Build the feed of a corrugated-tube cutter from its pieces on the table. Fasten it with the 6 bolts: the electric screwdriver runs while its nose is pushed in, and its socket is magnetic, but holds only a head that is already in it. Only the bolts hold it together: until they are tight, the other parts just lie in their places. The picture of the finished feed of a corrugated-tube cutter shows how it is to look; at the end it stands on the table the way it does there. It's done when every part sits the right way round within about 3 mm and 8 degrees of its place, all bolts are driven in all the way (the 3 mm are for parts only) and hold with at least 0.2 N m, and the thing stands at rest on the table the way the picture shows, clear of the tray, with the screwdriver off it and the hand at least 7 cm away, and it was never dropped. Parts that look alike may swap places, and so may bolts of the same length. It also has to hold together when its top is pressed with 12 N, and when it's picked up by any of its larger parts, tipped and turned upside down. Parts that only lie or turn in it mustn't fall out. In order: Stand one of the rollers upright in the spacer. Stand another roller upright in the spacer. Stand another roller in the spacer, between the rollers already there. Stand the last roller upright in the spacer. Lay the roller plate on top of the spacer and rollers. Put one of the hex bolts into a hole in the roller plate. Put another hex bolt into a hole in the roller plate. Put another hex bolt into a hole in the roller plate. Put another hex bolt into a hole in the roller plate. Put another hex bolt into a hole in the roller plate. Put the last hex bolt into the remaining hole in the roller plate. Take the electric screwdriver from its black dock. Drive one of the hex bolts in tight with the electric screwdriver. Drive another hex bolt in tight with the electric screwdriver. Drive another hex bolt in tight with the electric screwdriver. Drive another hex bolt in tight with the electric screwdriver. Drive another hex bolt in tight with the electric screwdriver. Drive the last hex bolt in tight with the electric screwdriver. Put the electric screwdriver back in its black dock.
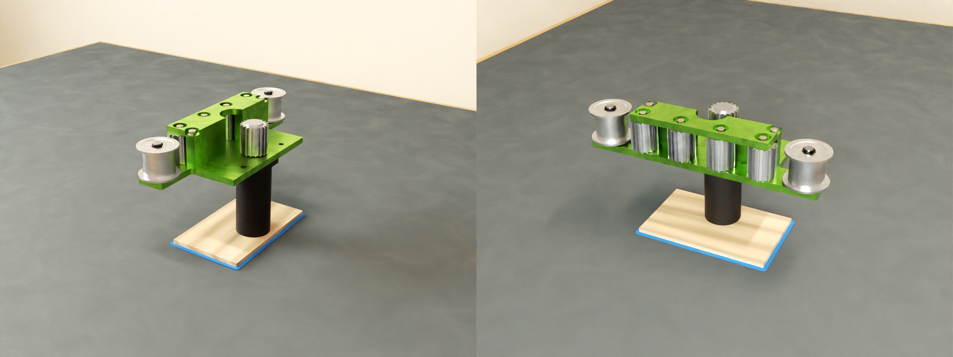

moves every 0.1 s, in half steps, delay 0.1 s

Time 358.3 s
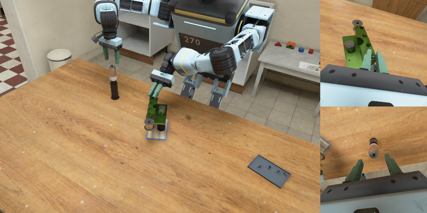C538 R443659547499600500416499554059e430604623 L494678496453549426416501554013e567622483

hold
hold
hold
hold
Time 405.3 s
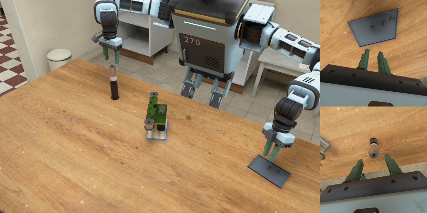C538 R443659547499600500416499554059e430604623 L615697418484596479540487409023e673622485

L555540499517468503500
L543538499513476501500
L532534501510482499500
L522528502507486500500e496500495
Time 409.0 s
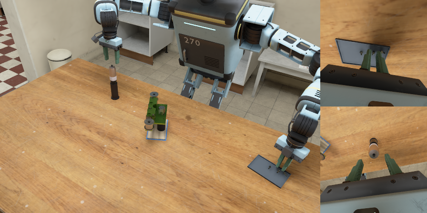C538 R443659547499600500416499554059e430604623 L629711418486598489563501423014e672624484

L501514498501502498500
L500512500
L499506502500500500500
L500502500
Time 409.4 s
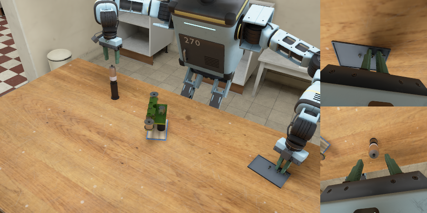C538 R443659547499600500416499554059e430604623 L629715418487599490563501422014e671626483

hold
hold
L500500500500500500486
hold
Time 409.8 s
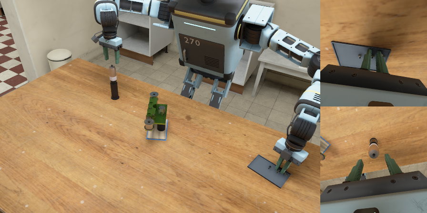C538 R443659547499600500416499554059e430604623 L629715418487599490563500422014e671626483

hold
hold
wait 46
L498496499
L496490500498504499500
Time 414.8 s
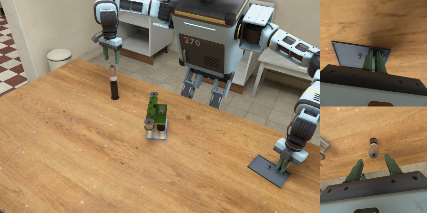C538 R443659547499600500416499554059e430604622 L629715418487599490563500422008e671626483

L487480501496508500500
L476472504494514501500
L464464505493522500500
L454456506488528500500
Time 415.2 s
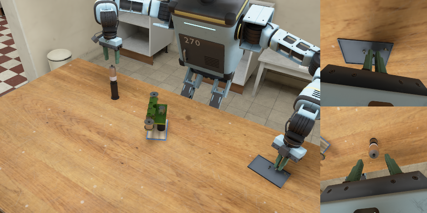C538 R443659547499600500416499554059e430604622 L625710418486598488556498417008e672624484

L441450510484534499500
L430448517482540498500
L420448522481544497500
L414450528479548496500
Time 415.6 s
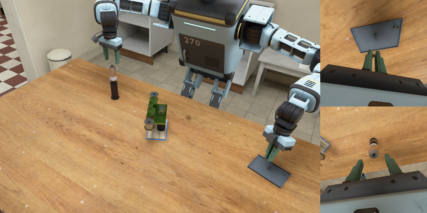C538 R443659547499600500416499554059e430604622 L612699421482596480532486406008e673622484

L408454534479548496500
L407460538478548493500e479492484
L411462540477546492500
L415464541477546492500
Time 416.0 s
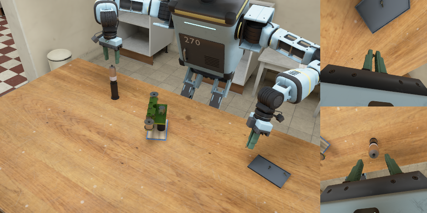C538 R443658547498600500416499554059e430603623 L589688430477592470492467406008e669620481

L419470546477544492500
L419468546475544491500
L416472546474544488500e456496472
L414474550473544487500
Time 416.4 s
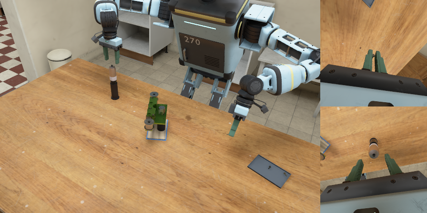C538 R443659547499600500416499554059e430604622 L572681440472588461459453422008e661621476

L414476550473542487500
L413476552474542486500e429498467
L416474551472542485500
L416474554470540484500
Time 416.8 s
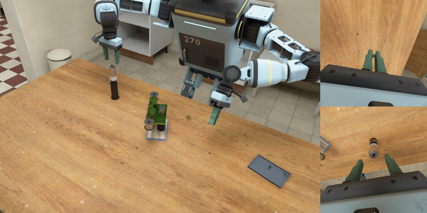C538 R443659547499600500416499554059e430604622 L553676451468582453433445451008e647620469

L414476554471540482500e404490472
L414478554471538482500
L415478555470538481500e393484487
L415480560468538480500
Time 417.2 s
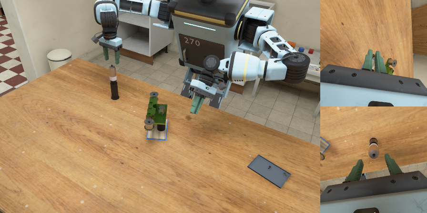C538 R443659547499600500416499554059e430604623 L534671462464576445415449485008e625618465

L419488560469536478500e387482502
L424492561469534478500
L428490561471532479500e392480517
L433494562471530479500
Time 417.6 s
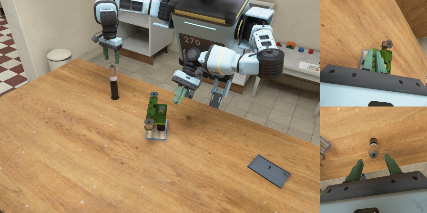C538 R443659547499600500416499554059e430604622 L519669474461569439409462516008e606615465

L439496559472528480500
L444500555474526481500e414482535
L451508552476524482500
L458514547477520483500
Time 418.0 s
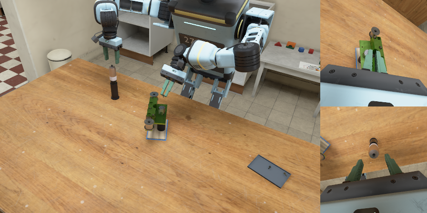C538 R443658547498600500416499554059e430604623 L505668488457561433411484543008e581611474

L470520540482516487500
L476518534486514489500
L484518525489510491500
L491516518493506493500
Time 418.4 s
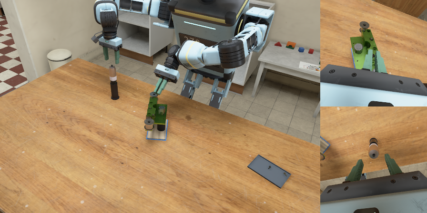C538 R443659547499600500416499554059e430604622 L499672495456557431415498553008e571613480

L496514510
L498510503
L499506502
hold
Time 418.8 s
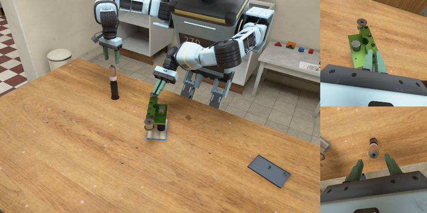C538 R443659547499600500416499554059e430604623 L498675497456557431416500554008e569614481

L500500500
hold
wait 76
L500504500498502499500
L500508500
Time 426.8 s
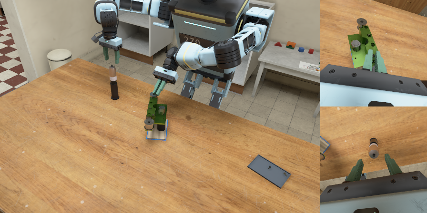C538 R443659547499600500416499554059e430604623 L498675497456557431416500554008e569614481

L500510500497500501500
L500512500
L500512500500500500500
hold
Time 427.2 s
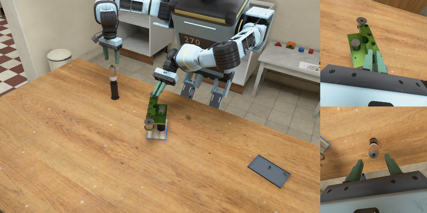C538 R443659547499600500416499554059e430604623 L498677497456556430416501554008e568615481

L500502500
L500504500
hold
L498504499
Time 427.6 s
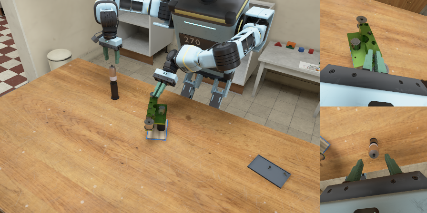C538 R443659547499600500416499554059e430604623 L498678497456556430416501554008e569616481

L498502499497500501500
L498504499495500504500
L498504499491500506500
L500502500487500509500
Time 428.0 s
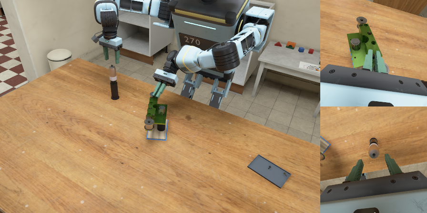C538 R443659547498600500416499554059e430604623 L498678497454552428416501554008e568617482

L502502501487500509500
L502502501489500507500
L501502503492500505500
L502502501496500502500
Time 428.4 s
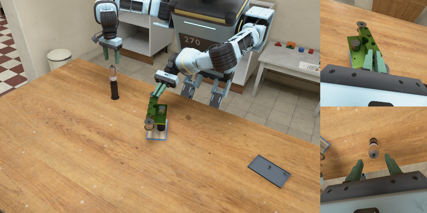C538 R443659547499600500416499554059e430604623 L499678497451543424416500554008e565619484

L500502500
hold
hold
hold
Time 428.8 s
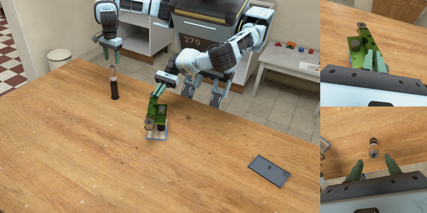C538 R443659547499600500416499554059e430604623 L499678497451542424416500554008e565619484

hold
hold
hold
hold
